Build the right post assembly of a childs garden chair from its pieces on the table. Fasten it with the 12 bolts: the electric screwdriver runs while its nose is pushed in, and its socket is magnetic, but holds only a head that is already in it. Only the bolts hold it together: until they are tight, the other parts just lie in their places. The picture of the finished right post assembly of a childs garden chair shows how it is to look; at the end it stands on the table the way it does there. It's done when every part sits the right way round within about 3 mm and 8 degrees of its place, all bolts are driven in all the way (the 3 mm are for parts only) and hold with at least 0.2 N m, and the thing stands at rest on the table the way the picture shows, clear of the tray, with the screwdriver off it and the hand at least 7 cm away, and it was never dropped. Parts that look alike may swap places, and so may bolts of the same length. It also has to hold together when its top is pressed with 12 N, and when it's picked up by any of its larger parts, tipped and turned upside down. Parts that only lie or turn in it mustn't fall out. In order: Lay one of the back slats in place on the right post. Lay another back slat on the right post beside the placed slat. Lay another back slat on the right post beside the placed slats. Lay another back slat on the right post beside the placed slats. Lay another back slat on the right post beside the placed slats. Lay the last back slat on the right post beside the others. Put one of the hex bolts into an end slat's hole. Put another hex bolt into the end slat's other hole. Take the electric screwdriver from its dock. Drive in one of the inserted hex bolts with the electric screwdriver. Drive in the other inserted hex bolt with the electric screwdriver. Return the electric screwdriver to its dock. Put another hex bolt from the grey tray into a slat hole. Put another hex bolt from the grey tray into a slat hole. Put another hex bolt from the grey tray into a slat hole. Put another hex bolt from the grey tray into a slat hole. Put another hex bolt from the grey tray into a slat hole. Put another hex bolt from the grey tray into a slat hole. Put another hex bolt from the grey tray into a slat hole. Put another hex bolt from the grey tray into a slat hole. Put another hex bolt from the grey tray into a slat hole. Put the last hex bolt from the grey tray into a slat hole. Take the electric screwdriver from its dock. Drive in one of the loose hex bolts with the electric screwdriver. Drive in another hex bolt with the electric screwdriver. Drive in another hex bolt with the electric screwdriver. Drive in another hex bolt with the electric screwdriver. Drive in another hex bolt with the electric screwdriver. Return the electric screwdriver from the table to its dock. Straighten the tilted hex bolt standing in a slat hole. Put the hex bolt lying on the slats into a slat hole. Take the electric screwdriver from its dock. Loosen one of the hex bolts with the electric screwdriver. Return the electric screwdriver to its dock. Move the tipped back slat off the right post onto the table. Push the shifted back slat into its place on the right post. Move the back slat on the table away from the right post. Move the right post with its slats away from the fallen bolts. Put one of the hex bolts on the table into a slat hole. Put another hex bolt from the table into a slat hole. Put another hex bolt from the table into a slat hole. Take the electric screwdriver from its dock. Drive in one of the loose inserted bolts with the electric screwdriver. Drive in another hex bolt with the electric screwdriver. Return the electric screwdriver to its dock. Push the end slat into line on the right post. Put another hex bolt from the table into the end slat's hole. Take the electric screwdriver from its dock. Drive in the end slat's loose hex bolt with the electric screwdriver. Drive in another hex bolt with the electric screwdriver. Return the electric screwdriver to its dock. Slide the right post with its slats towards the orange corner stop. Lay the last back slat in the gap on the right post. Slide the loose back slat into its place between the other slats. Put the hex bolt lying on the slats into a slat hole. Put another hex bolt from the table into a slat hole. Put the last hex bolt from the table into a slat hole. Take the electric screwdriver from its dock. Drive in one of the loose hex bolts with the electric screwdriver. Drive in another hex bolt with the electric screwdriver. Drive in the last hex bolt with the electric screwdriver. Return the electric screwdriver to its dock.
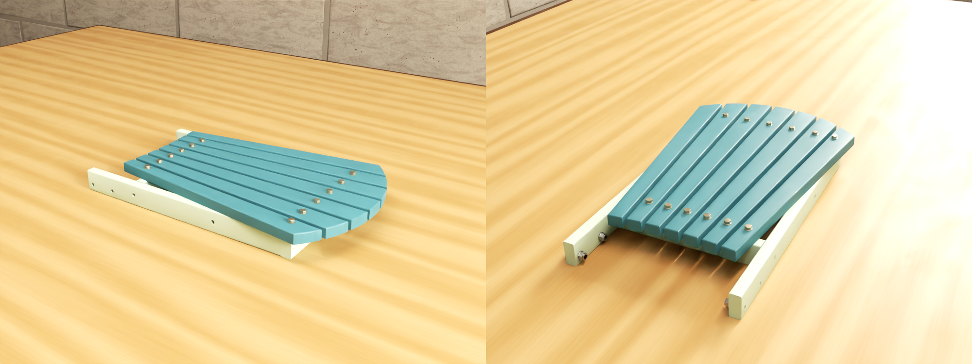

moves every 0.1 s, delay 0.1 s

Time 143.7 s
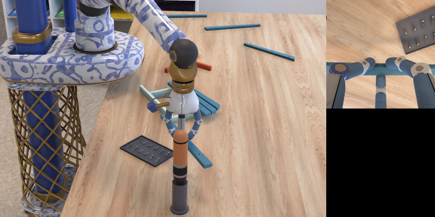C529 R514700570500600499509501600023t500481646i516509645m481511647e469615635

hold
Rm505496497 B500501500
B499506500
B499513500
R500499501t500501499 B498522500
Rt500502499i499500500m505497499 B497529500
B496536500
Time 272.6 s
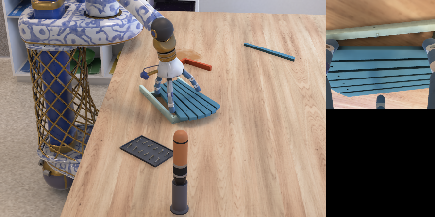C529 R511715661518598506516491598142t500418646i571541647m429541647e450627716

R499496500500500501500
R498489499500500502500
R497482499499500504500
R499476500498500506500
R500472502498500507500
R501472502498500507500
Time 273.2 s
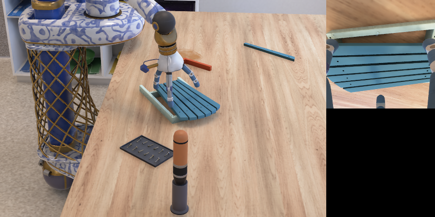C529 R510709661513599504516494598142t500418646i571541647m429541647e452623718

R501475502498500506500
R501478502499500506500
R501481503499500505500
R501484502499500504500
R501488502499499503500
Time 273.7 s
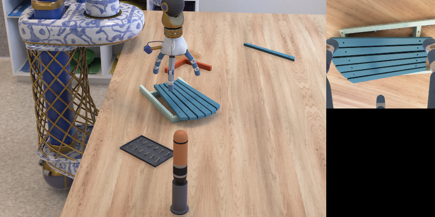C529 R510696662502600500517500599142t500418646i571541647m429541647e457615722

hold
hold
hold
hold
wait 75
B502499500
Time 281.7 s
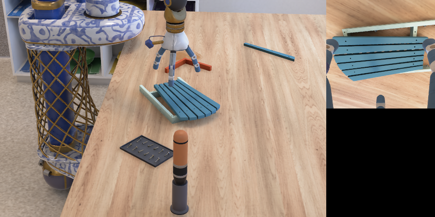C529 R510694663500600499516501599142t500418646i571541647m429541647e457614722

B508493500
B517485500
R501501498 B527477500
B535471500
B539467500
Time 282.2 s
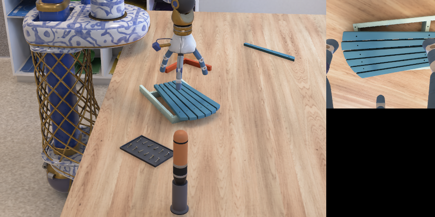C529 R518693655500600499516501599142t500418646i571541647m429541647e463614716

B540466500
B538468500
B533472500
B525479500
B515487500
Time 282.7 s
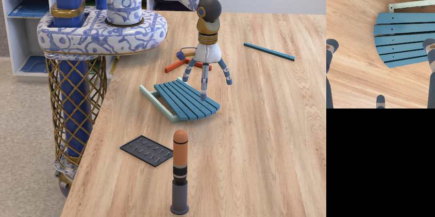C529 R536694637500600500516500599142t500418646i571541647m429541647e482614698

hold
hold
hold
hold
hold
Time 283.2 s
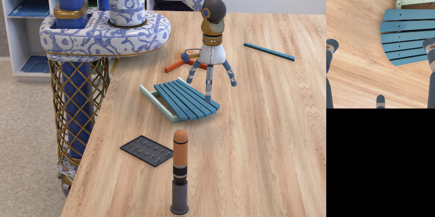C529 R538694635500600499516500599142t500418646i571541647m429541647e485614695

hold
hold
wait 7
R503500505t500506501i495498500m505497500
R508499515500499500500
R514499525500497500500t500510500i492496499m508495499
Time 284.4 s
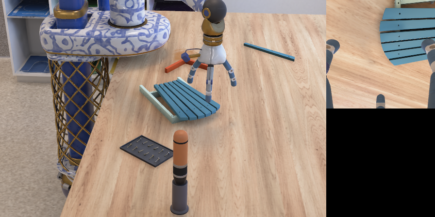C529 R539694637500600499516501599141t500422647i568539647m432539647e485614695

R517499532500497500500t500504501i498499501m501499501
R521499537500497500500t500507502i489494503m510494503
R524499543500496500500t500516502i477487503m523487503
R526499547501495500500t500517501i476486502m524486502
R527500548501495500500t500521499i473484498m528484498
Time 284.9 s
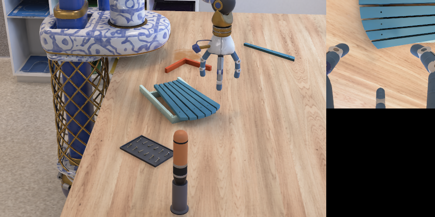C529 R549693659500600499509501600094t500441649i546527650m454526650e487602702

R527500548501496500500t500513498i485491497m515491497
R527500549501496500500t500526493i474485488m526485488e511489511
R527499549501495500500t500522494i483490491m517490491
R526499548500495500500t500523493i482489490m518489490
R527499548500495500500t500511497i492495497m508495497
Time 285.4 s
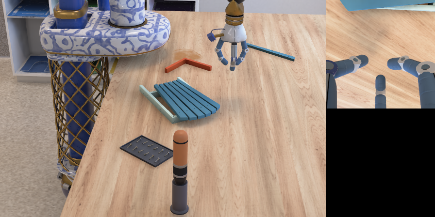C529 R562693685500600499500501600024t500474642i515509639m485508639e493595709

R527499548501496500500t500499501i504502503m497502503
R527499548501496500500t500489505i515509508m485509508
R526499548501495500500t500487505i518511507m482511507
R526499548500495500500
R527499547500496500500e521501513
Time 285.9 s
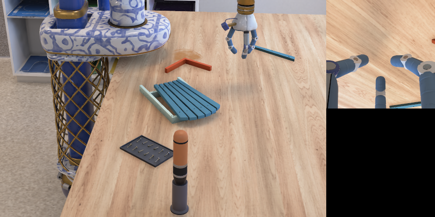C529 R574693710500600499492501600049t500466646i528516646m472516646e503592718

R527500548501496500500
R527500548501495500500
R526499548500495500500
R526499547500495499500
R526500547500496499500
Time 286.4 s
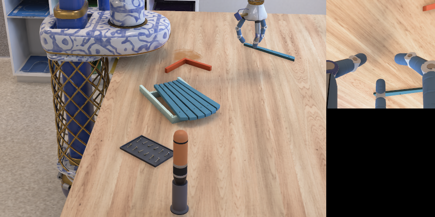C529 R587693736500600499484501599054t500465646i530518646m470517646e515594727

R526499548501496500500
R527499548501495500500
R527499547500495499500
R526500546500496499500e524514521
R524499544500496500500
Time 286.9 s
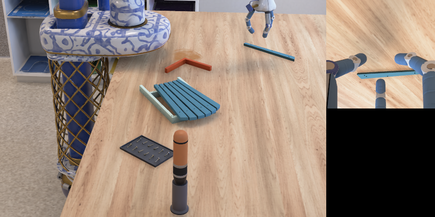C529 R599692762500600499476501597054t500465646i530518646m470517646e528599739

R522499539500496500500
R520499535500497499500
R517500530500497499500
R515500526
R512500522500498500500
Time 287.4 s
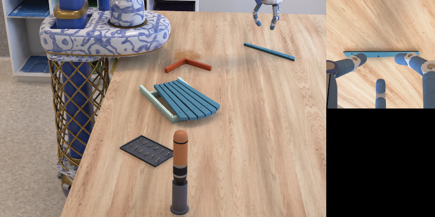C529 R608692778500600499471501596054t500465646i530518646m470517646e535605748

R510499519500498499500
R507500513
hold
hold
R500499500
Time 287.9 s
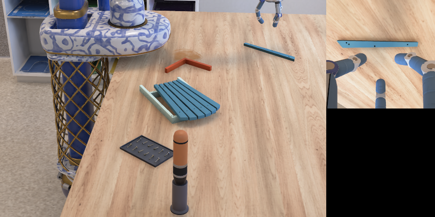C529 R611692785500600499469501595054t500465646i530518646m470517646e539609755

hold
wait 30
R501506498
R502515496501500500500
R504525493501501500500
R504532492
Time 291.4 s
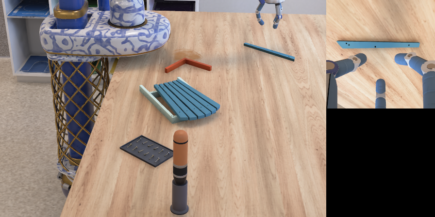C529 R612695785500600499469501595054t500465646i530518646m470517646e539610754

R504535492500501499500
R503535492501501499500
R502533494
R501530495e505518496
R501525498
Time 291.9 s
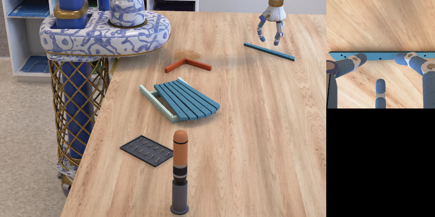C529 R614714781500600501471499596054t500465646i530518646m470517646e543622753

R501520499
R500516500
R500512501
R499508500
R500503500
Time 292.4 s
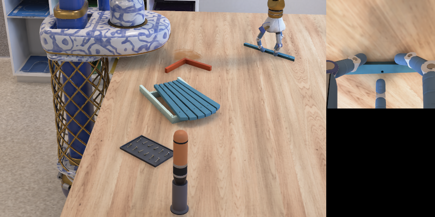C529 R614723781500600501471499596054t500465646i530518646m470517646e545626753

Ri500500501
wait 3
Rt500503500i498498500m502499500
Rt500508500i493496500m507496500
Rt500511500i490494500m509494500
Rt500511500i490494500m509494500
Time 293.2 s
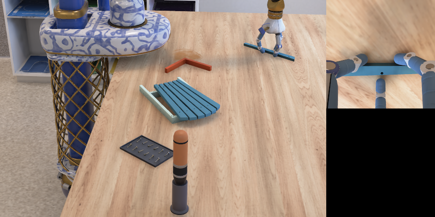C529 R614723780500600501471499596049t500468646i529516647m472516646e545627753

Rt500510500i490494500m509495500
Rt500503499i496498498m504498499
Rt500503499i496498498m504498498
Rt500504499i496498499m506497498
hold
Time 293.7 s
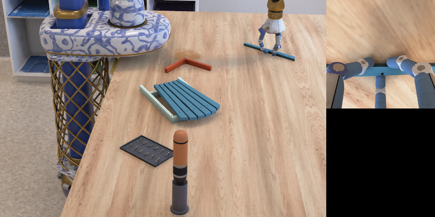C529 R614724780501600501471499596026t500479646i518510645m481511646e545626753

hold
Ri497500499m504496498
hold
hold
Ri498501499
hold
Rm504496498
Ri497501500
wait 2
Ri498502499
R500500500
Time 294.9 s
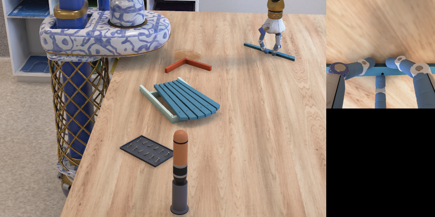C529 R614723780501600501471500596024t500480646i517509646m481511646e545626753

R500499500m504495498
R500498500i497498499m505497498
R500497500i497498499
R499494500
R499490500
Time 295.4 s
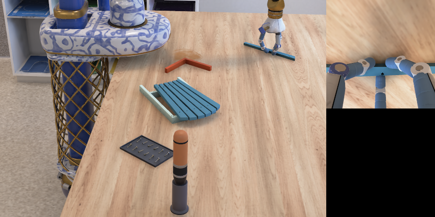C529 R614722780501600501471499596024t500481646i517508646m481511646e545625753

R499483501
R499475503i497500499
R498470509500501500500
R496469518500503500500
R494474525500511500500
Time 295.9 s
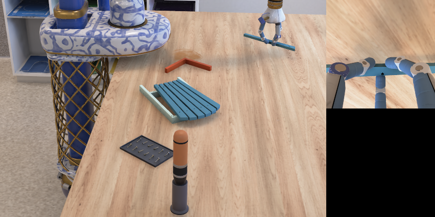C529 R613712783501600501472500596024t500481646i516508646m481511646e543619753

R494483526500524501500e499488514
R494491526500533501500i497501499
R495495526500537501500
R494496526501537501500
R493498526501536501500
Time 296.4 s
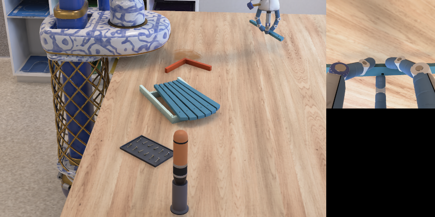C529 R609705798500600500527500596024t500481646i516509645m481511646e541611763

R493497526500536501500
R493497526500537501500
R494497526500537500500
R494497525500536500500
R494497526500536500500e498496518
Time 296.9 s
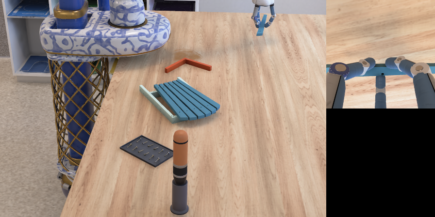C529 R605704810500600500577500564023t500481646i516509645m481511646e540608772

R494496526500536500500
R494497525500536500500
R493497526500537500500
R493498526500536500500
R494498525500534500500m505496498
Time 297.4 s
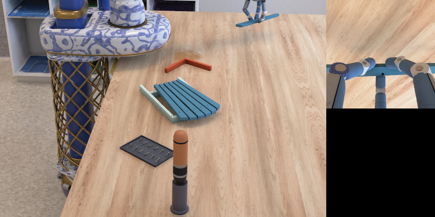C529 R601702823500600500600500504023t500481646i516508645m481511646e538606783

R495498522501531500500
R496497518500527500500
R497497512500518500500
R499499506500508500500
Ri498500499m505497498
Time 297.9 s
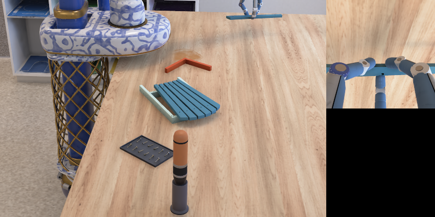C529 R599701832500600500591500459023t500481646i516509645m480511647e536606792

hold
R499499500500500500500
hold
hold
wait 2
B499498500
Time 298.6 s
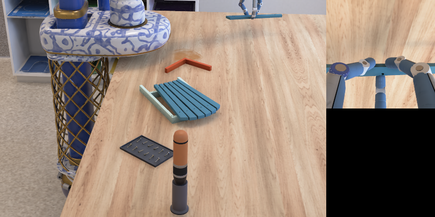C529 R599701832500600500591501459023t500481646i516508645m480511647e536606792

B496493500
B492488500
B488483500
B485478500
B482473500
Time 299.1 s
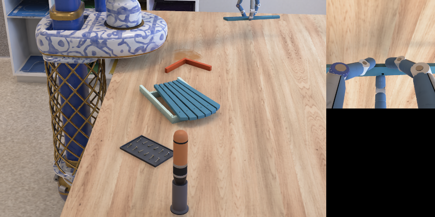C529 R593702826499600500591501459023t500481646i516508645m480511647e531606785

B480469500
B477465500
B474461500
B472457500
B470455500
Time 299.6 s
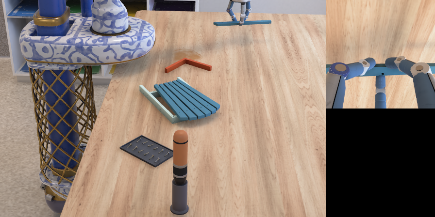C529 R581701810499600500591501459023t500481646i516508645m480511647e520606772

B469453499
Ri498501500 B467451499
B467449500
B466449500
Ri497501499m505496498 B467450500
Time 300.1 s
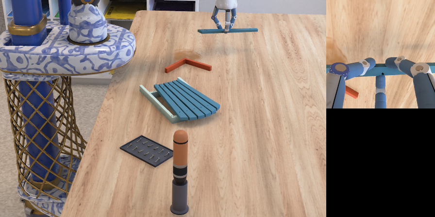C529 R563701786500600500591501459024t500481646i516508646m481511647e502606748

B466450500
B468451500
B468452500
Ri498499499m506497498 B470455500
R500500500 B472458500
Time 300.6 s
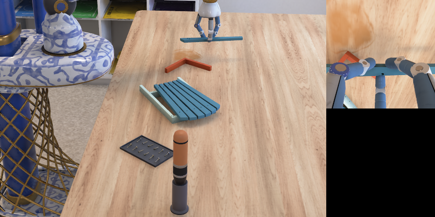C529 R542701759500600500591501459023t500481646i516508645m480511647e479606719

B474460500
Ri498500499m505497498 B477464500
B479469500
B482473499
Ri497501500 B485478499
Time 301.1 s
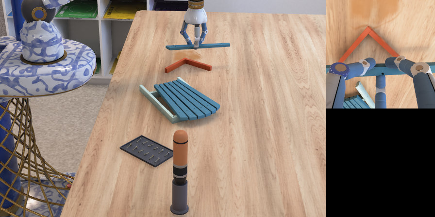C529 R529701742500600500591501459023t500481646i516508645m481511647e466606702

B488482500
B492488500
B496493500
hold
hold
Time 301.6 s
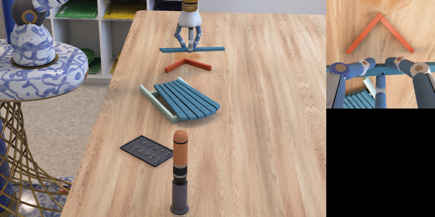C529 R525702737500600500591501459023t500481646i516508646m481511647e462606697

hold
Ri497501499m504496498
hold
hold
Ri498500499m506497498
hold
